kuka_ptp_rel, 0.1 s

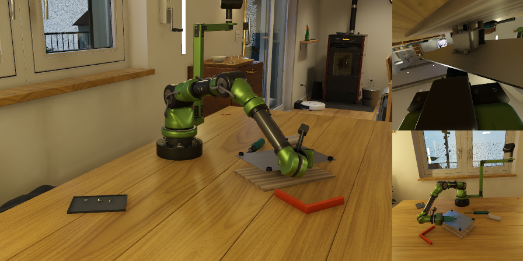R joints 31 70 3 60 -5 146 -18, 446 -60 848, -17 97 -14, -98 -18 0, 6. Camera 716 -1305 1244, -43 87 -26, 90 45 1

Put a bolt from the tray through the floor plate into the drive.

PTP_REL {A1 0.04, A2 0.21, A3 -0.02, A4 -0.03, A5 0.02, A6 -0.15, A7 -0.08}
GRIP(0.2)
